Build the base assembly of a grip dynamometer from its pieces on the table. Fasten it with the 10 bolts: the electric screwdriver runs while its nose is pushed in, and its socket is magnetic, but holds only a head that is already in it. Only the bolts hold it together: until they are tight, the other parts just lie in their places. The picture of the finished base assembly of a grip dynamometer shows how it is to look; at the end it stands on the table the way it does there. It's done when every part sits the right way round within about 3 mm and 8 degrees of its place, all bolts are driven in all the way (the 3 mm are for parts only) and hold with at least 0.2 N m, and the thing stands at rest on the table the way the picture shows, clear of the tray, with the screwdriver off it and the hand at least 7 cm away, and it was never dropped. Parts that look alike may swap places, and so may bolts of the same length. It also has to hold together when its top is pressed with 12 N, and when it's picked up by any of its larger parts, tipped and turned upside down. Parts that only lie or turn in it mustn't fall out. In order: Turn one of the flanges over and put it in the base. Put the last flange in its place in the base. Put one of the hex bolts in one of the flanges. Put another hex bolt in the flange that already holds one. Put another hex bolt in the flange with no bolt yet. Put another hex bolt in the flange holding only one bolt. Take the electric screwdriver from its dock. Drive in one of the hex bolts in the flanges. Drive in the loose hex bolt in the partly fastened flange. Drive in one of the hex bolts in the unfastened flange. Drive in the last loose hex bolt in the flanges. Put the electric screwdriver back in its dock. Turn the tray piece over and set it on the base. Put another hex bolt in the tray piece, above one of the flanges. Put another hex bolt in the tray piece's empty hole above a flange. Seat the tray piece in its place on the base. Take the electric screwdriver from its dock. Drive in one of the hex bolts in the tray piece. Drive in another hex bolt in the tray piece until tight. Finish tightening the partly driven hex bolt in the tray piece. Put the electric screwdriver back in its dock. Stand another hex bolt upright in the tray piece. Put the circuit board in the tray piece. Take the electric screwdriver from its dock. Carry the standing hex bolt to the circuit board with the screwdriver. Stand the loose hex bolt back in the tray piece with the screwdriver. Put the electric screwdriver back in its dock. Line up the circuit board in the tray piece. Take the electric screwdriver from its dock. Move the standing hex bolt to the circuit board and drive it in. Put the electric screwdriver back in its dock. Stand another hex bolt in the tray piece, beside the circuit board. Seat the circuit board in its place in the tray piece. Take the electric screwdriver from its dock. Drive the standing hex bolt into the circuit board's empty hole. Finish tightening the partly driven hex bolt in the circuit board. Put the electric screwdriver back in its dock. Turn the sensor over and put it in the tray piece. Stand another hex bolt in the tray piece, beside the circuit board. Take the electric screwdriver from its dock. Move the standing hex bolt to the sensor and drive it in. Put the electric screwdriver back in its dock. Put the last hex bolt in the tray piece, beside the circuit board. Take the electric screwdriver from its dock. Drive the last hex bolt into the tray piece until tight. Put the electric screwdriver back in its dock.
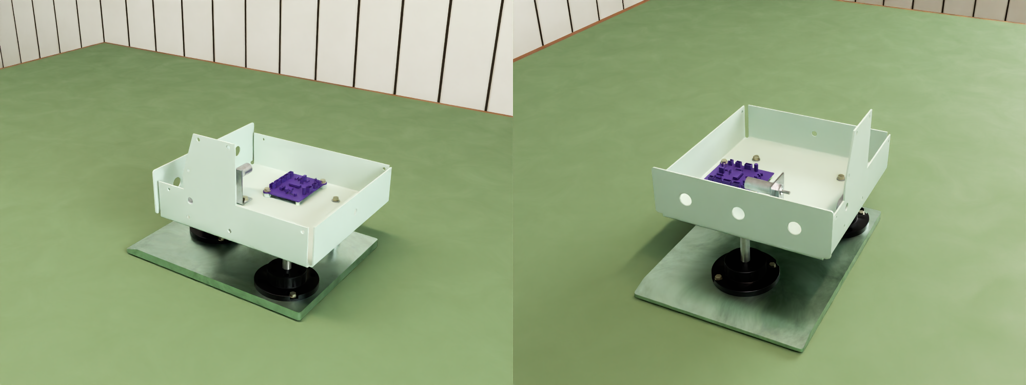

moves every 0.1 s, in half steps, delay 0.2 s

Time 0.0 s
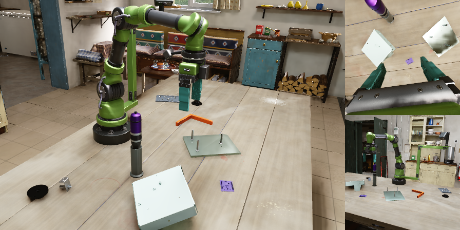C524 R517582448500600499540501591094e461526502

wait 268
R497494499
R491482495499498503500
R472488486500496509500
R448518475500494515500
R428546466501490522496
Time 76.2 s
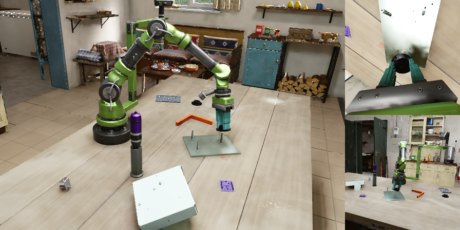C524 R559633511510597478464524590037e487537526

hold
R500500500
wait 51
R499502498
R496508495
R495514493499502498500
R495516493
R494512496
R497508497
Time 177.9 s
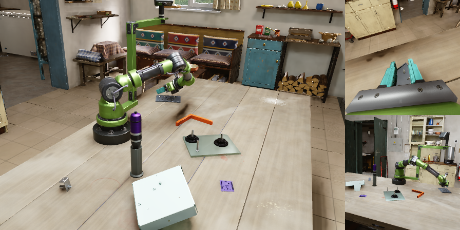C524 R486642648429551549557499582032e507576555

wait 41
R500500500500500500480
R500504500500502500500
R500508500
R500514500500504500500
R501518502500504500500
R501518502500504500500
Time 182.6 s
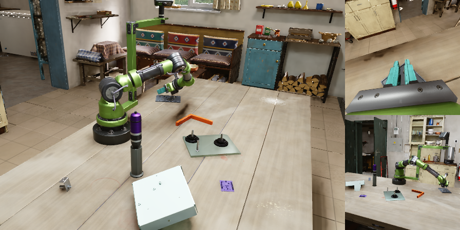C524 R486645649430551551559499581012e508577555

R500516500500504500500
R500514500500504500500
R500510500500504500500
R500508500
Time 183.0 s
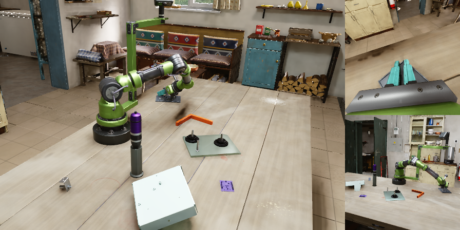C524 R486648649432551553560499580012e508578554

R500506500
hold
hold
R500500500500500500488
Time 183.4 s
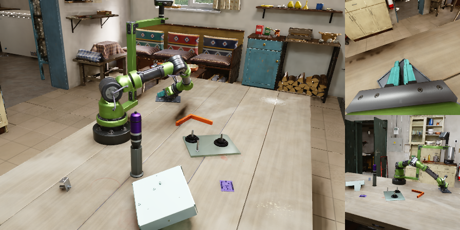C524 R486649649432550553561499579012e509579554

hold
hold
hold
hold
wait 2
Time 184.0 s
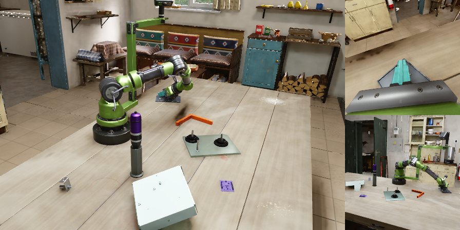C524 R486649649432550553561499579000e509579554

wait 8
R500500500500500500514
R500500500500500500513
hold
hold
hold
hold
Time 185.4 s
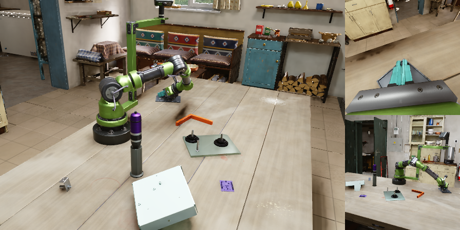C524 R486649649432550553561499579013e509579554

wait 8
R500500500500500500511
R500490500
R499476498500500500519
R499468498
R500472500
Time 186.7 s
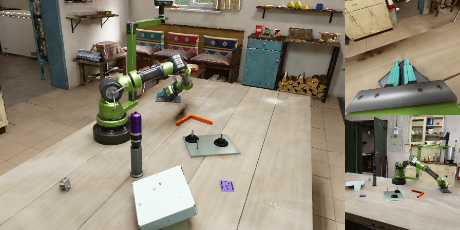C524 R486646649432550553561499579027e508577554

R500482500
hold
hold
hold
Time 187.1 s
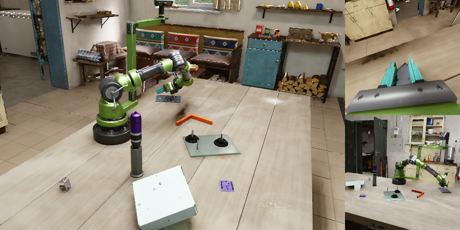C524 R486642648432550553561499579032e508574553

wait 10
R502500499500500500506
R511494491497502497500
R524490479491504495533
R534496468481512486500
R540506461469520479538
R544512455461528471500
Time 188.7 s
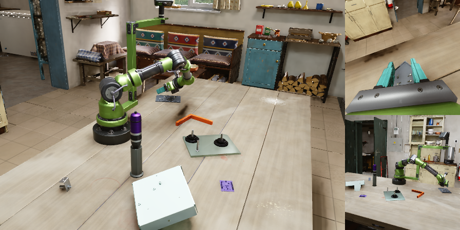C524 R491641645437557552565501576065e506569551

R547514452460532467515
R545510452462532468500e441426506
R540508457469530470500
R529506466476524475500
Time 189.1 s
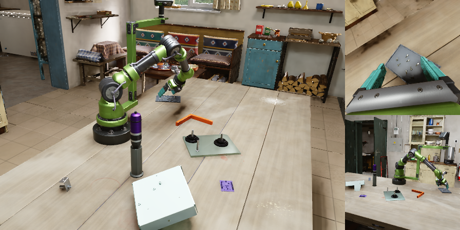C524 R499644636460579546579504562094e496552551

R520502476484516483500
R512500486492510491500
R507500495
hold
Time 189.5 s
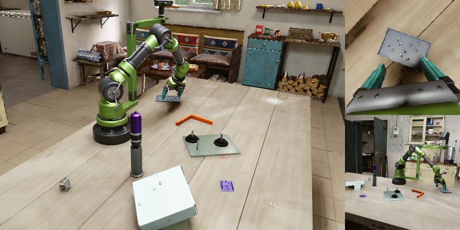C524 R505644629480590538588500548094e488545553

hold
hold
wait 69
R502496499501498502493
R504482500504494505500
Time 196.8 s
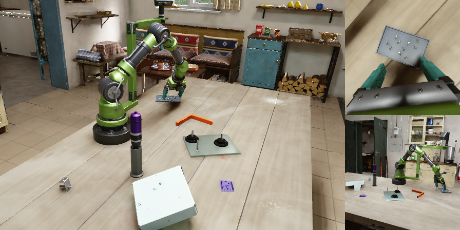C524 R505644629481591537588499547094e488545553

R508478508509488511465
R508486529520476522500
R506496545531468530460
R507498551537466536460
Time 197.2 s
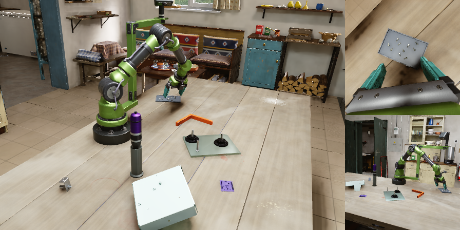C524 R507641633465584543581504558076e493549551

R506494550541466535464
R509494546541472530500
R508498538534478524500
R503510523522486516500
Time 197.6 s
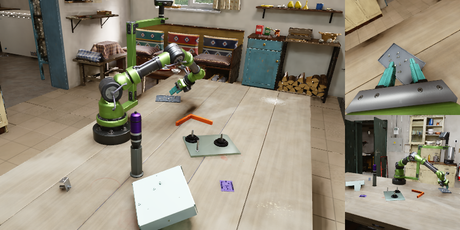C524 R508640642440561551566503575032e507572552

R500516511512494508500
R502512504
hold
hold
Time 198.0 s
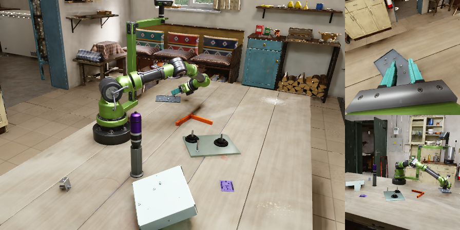C524 R509643645432551553561499579032e509582555

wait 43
R500502500500500500480
R500506500
R503510501
R503514501
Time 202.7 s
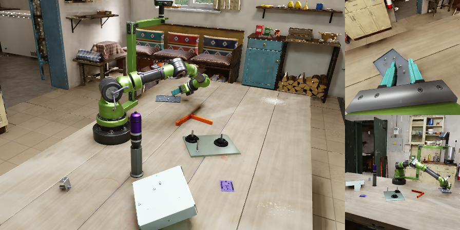C524 R509643645432551553561499579032e509583555

R500516500
R497516499
R497514499
R500512500
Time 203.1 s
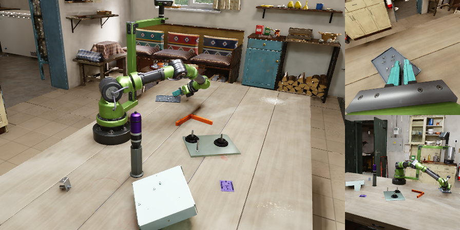C524 R509646645432551553561499579012e509585555

R502510499
R502508499
R500506500
hold
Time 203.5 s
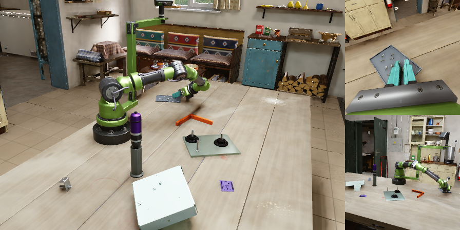C524 R509648645432551553561499579012e510586556

hold
R500500500500500500488
hold
hold
hold
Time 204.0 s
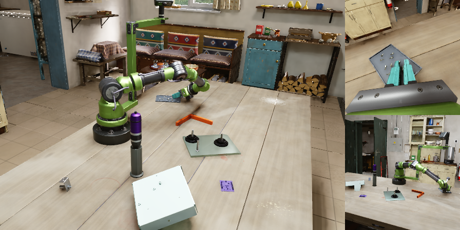C524 R509649645432551553561499579012e510586556

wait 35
R500498500
R502482499
R506466493
R522468464495500493500
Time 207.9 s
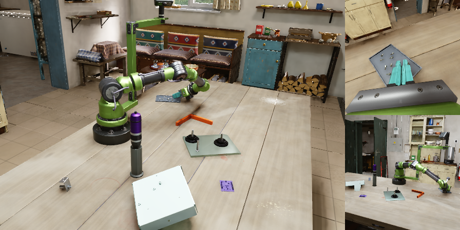C524 R509648645432551553561499579006e510585556

R539480435490500487500
R552490414487500484500
R556494408486498482500
R556498404485498480500e503460451
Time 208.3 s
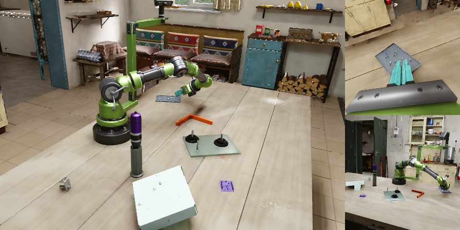C524 R516642633437559550562499579006e510576548

R554500403485498480500
R552500399485500480500
R549498396485500480500
R543496394485498480500
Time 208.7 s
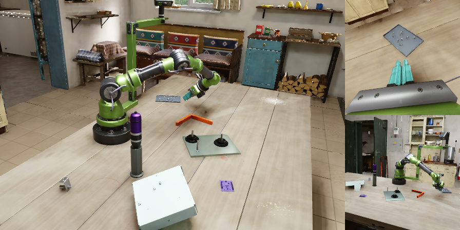C524 R528642613446573543561498579006e510567538

R540496396485498480500
R538494396485498480500
R537494395485498480500
R536494393483498481500
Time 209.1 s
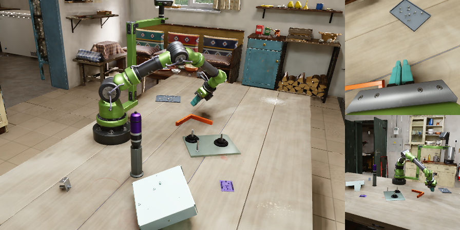C524 R537641590458584534560498580006e506557529

R535496394483498481500
R534496392485500480500
R529498391485500480500
R526498393484498479500
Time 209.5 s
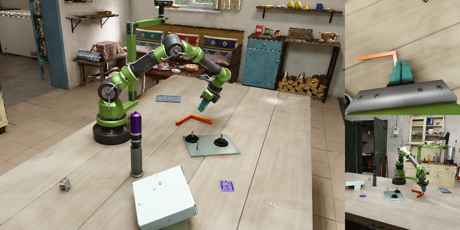C524 R543640570468591525559498581006e501550522

R519494394482498479500
R514492391482498479500e465468469
R511492389482500479500
R507492390484500479500
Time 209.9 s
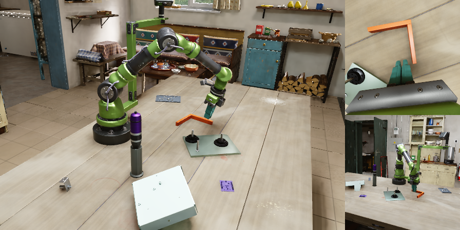C524 R548639547483598514558499581006e494543515

R505494391485498480500
R505498400486498482500
R505504411487500484500
R502516445491500489500
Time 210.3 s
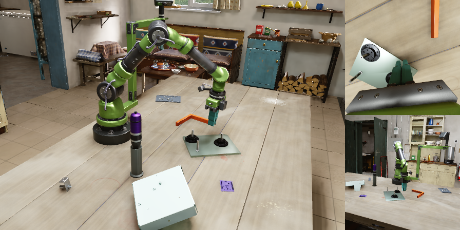C524 R550638524498600503557499582006e487537510

R500528476
R501522497
hold
hold
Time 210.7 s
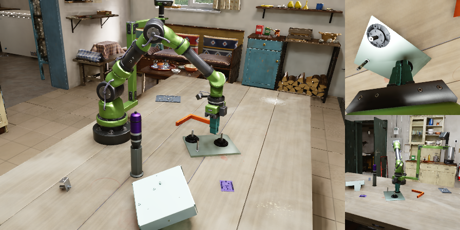C524 R551642514504600498557499582006e487537509

hold
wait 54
R500508500
R500518500
R498524501
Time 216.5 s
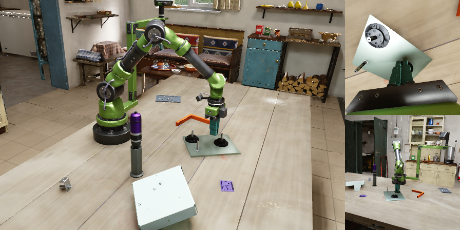C524 R551642514504600498557499582006e487538509

R499522503
R500518500
R501512497
R501506497
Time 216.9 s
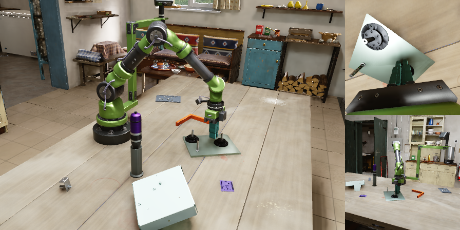C524 R550647514504600498557499582006e489539509

R500504500
R500504500
R500504500
hold
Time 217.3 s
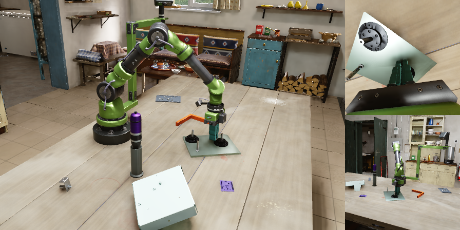C524 R551648514504600498557499582006e490540509

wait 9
R502502499
hold
hold
R501502497
hold
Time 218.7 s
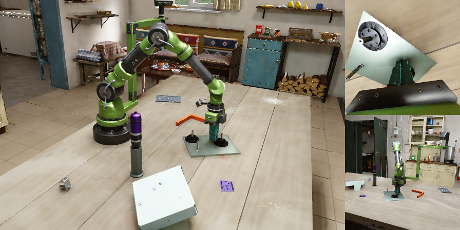C524 R551648514504600498557499582006e490540508

R501502497
R502502499
R502500499497500499500
R500500500497500497500
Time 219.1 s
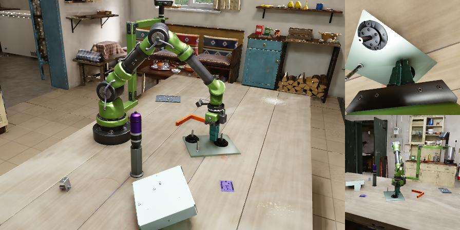C524 R551648514504600498557499582006e490540508

R500502500496500495500
hold
R498502501498500496500
R498502501498500494500
